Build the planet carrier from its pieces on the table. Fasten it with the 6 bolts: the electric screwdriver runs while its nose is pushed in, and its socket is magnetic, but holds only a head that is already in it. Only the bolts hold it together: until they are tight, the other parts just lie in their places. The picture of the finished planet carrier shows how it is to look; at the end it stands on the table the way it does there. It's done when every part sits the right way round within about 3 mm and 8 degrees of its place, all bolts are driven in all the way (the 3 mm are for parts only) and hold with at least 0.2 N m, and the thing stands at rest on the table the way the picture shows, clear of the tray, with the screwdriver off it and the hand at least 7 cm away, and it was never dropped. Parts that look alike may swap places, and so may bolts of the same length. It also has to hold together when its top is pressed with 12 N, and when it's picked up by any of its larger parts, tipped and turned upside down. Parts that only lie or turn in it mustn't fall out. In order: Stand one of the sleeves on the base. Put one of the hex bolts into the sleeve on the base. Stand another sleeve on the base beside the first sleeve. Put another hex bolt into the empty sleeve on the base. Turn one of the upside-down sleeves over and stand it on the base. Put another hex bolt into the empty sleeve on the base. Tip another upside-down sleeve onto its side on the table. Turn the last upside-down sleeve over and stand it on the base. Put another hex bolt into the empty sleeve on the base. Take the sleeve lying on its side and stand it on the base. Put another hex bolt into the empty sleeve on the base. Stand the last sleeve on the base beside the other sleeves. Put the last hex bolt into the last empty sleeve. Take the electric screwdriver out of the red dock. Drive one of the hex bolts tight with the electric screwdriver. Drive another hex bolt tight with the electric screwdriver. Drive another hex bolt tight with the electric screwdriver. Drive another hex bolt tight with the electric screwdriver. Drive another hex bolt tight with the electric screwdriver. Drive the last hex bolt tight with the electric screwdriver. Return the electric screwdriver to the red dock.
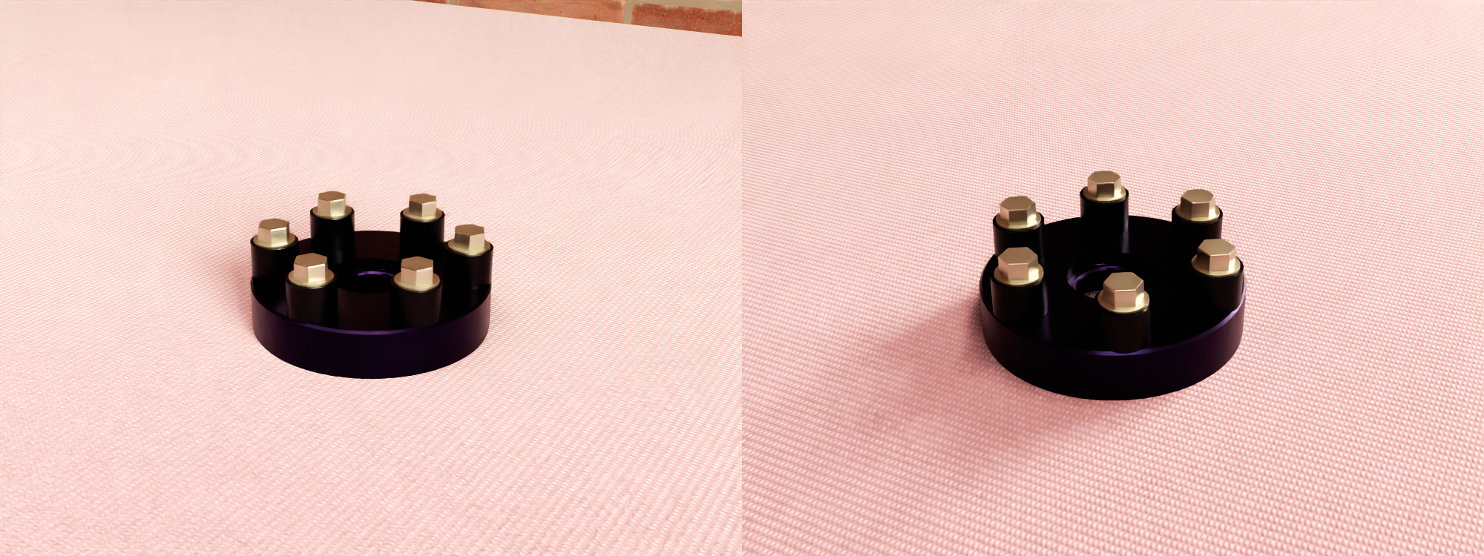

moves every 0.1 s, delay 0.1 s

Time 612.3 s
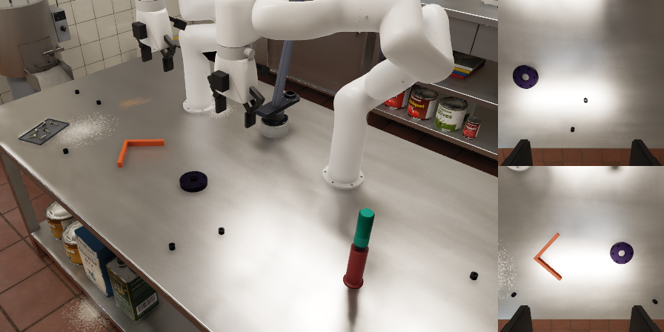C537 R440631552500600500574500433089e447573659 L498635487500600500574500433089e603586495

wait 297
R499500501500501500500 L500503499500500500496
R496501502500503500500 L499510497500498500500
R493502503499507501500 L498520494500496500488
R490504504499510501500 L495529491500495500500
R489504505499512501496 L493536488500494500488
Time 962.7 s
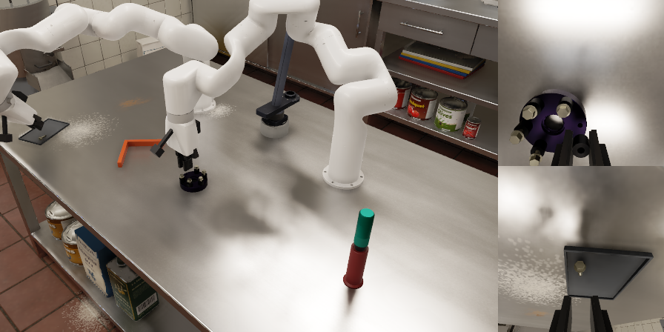C537 R325697579521582553405505530018e395622606 L458699528500600500425500567016e542611588

hold
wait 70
R500502500 L500502500
R501508500 L500506499
R502514500500499500500 L500510498
R502516500 L500510499
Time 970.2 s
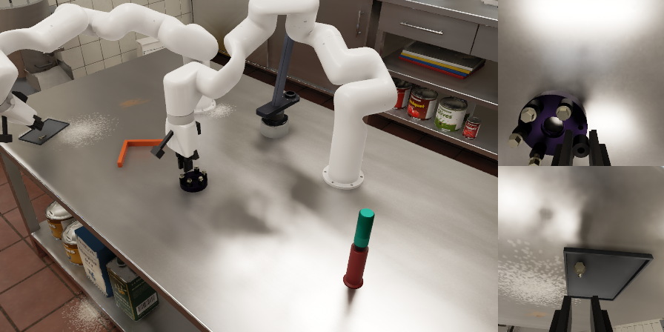C537 R325698579521582553405505530018e395623606 L458700528500600500425500567016e541611588

R500514499 L499508500
R500511500 L499507501
R500509500 L499505500500500500515
R499506500 L500503501500500500508
R500506500 L500501500
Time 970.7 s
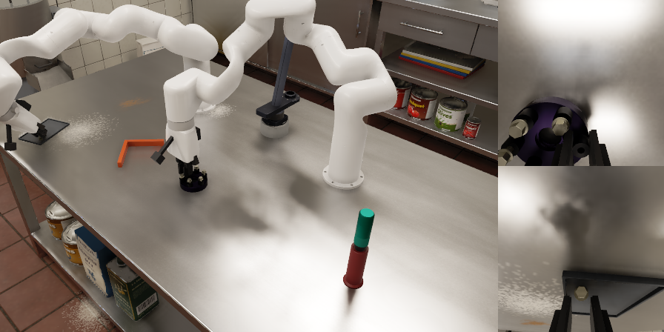C537 R326705579520582554404505529018e394624606 L458704527500600500425500567016e540613588

hold
R500501500
R500501500500500500481
hold
hold
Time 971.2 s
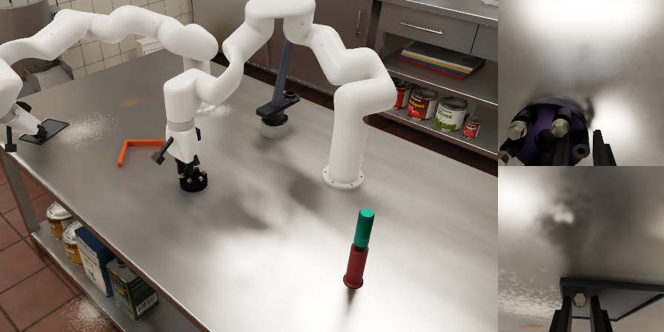C537 R326706579520582554404505529014e394625606 L458705527500600500425500567024e540613588

hold
hold
hold
hold
hold
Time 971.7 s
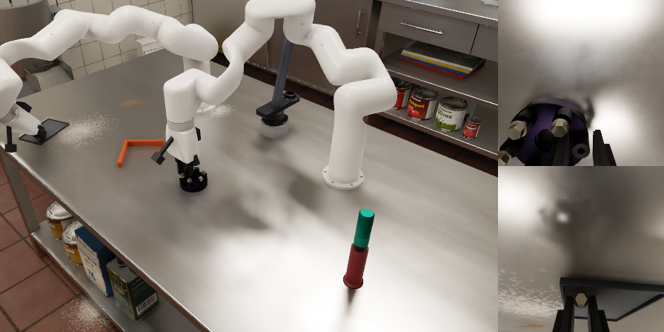C537 R326706579520582554404505529013e394625606 L458705527500600500425500567024e540613588

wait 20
L500499500
L500493500
R500500500 L500485500
R500494500 L500476497e506493500
R500486500 L503470492500500500505
R503476498498499500500 L509467482
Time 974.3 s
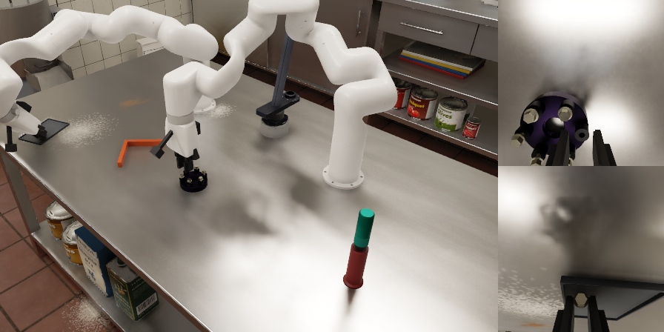C537 R326705579521582554404505529013e394625606 L458698527500600500425500567024e541611587

R509472496496498501500 L516467472500500500503
R521473492493495502500e514450521 L523470465e505486493
R534477488490492503500 L526472462
R543480484487491503500 L527474458
R547482481485490503500 L526474454500500500504e496488487
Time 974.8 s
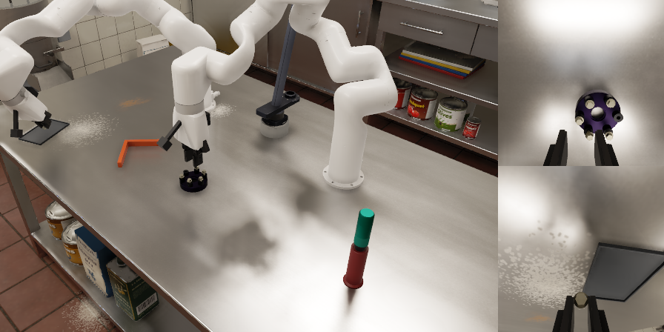C537 R336692575514588546402505520013e400606614 L468682511499600500426499567027e545603584

R548485483484490502500 L527477455500500499500
R549488483484490501500 L527478456500500499505
R549489482484490501500 L528477455
R549491482484490501500 L528477457
R550493481483489500500 L530476456
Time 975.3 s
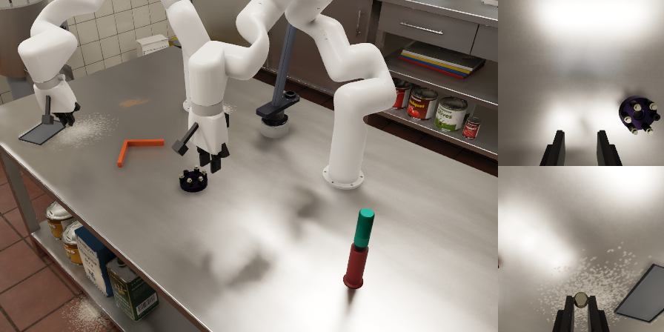C537 R362685566504598522400504500013e419582626 L483669488500600500426499567032e543597576

R546494481483490499500 L531479458500500500504e493491483
R547497482484490498500 L533480459
R547498482484490498500 L537481460
R548500482484490497500 L539483463
R549501482484490497500 L542486464499499499505
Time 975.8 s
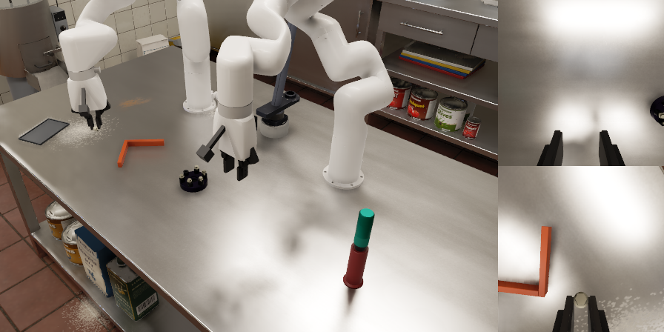C537 R387683557505600494402503480013e442573632 L501659467499600501426499567036e540591566

R549503482484490497500 L543489468
R549504483484490496500 L544489470
R548504482484490495500 L547489471500500500500
R547503480484490495500 L547490473500500500504
R547504480485490494500 L549491475
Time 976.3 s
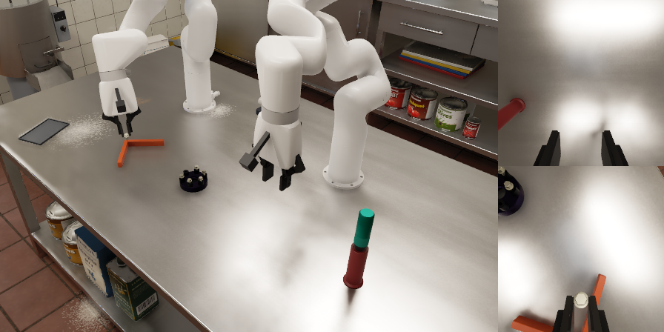C537 R412684549515594469407502462013e459571635 L525653451499600500425499567043e541585557

R547505481485490494500 L550491476
R548507482486490493500 L552491477
R550509482486490492500 L554492477500500499503e511489478
R546511483486491492500 L549495478
R544513484487491492500 L546497477
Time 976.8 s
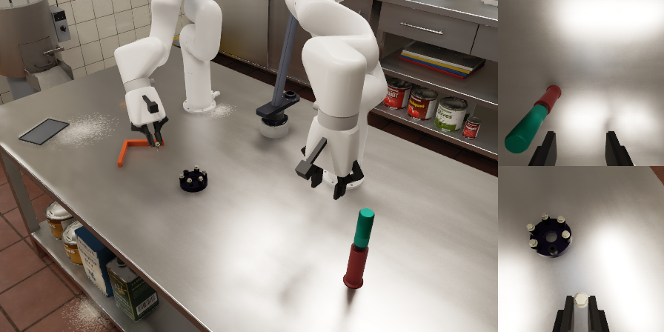C537 R437688540532581451416501446013e459571636 L552648439500600500426499567048e545580547

R534514488490493494500 L537500481
R526514490493495495500 L531504486
R517514494496497497500 L522507491499500500500
R509512497498498499500 L511508495499500500504
R503507499 L503506498
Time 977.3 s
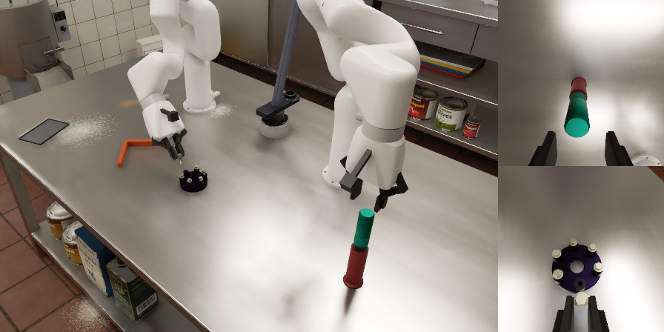C537 R451695535544571444422500438013e449573628 L569650432499600500425499567049e551576537

L501504500
hold
hold
hold
hold
hold
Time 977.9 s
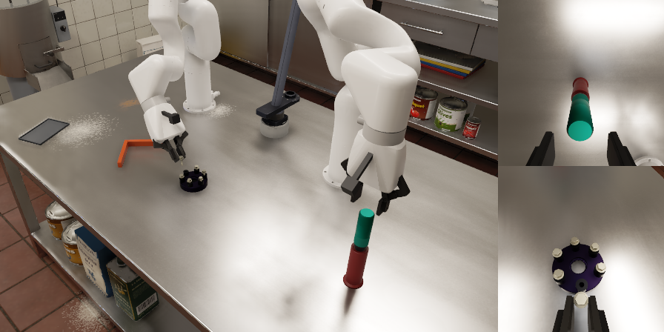C537 R452697535544570445422500438013e447573626 L569651431500600500425500566053e551576536

L500500500500500500503
L500500500500500500503
L500500500500500500503
L500500500500500500494
hold
hold
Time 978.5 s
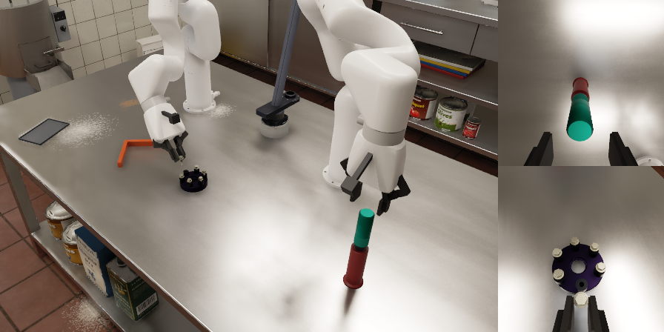C537 R452697535544570445422500438013e447573626 L569651431500600500425500566054e551576536

hold
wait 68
L500506499
L500515498e507497496
L501526499
L501531499
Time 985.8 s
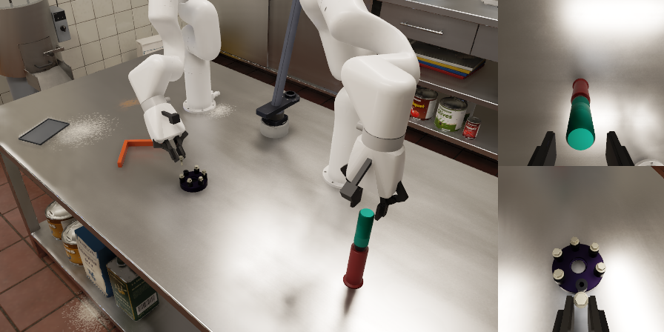C537 R452697535544570445422500438013e447573626 L569655431499600500425500566050e552575535

L500533499
L500529499
L499524499
L499518499
L500513499
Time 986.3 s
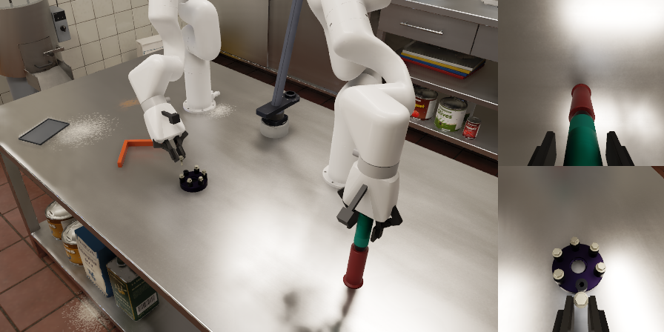C537 R452697535544570445422500438013e447573626 L569670430499600500425500566050e556574531

L500510500
L500506500
hold
hold
L500501500500500500460
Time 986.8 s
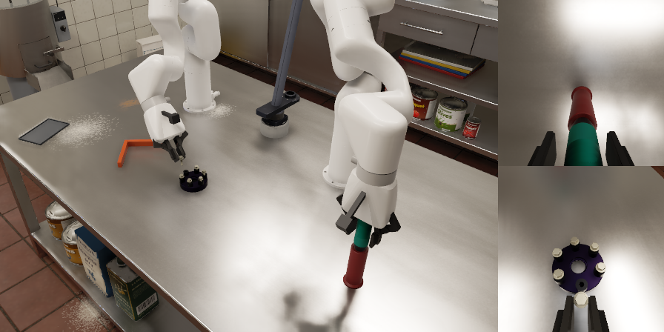C537 R452697535544570445422500438013e447573626 L569673430500600500425500566050e558574529

L500501500500500500460
L500501501500500500460
L500501501500500500460
L500501500500500500462
hold
hold
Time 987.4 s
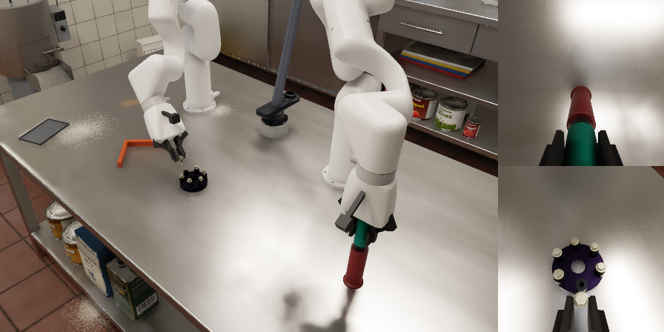C537 R452697535544570445422500438013e447573626 L569673430500600500425500567033e558574530

hold
hold
hold
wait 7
R501500498
R502500496
